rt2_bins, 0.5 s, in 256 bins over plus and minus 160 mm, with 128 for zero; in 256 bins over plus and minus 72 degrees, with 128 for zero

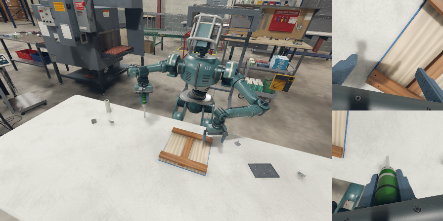R 433 -285 1026, 0 0 -100, 50 -87 0, 31. L 452 208 863, 0 0 -100, 38 -92 0, 110. Base. Camera 1264 155 1595, -78 -26 -56, -35 94 4

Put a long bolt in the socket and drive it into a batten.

0 128 128 128 128 128 128 255 128 128 128 128 128 128 0 128 197 128
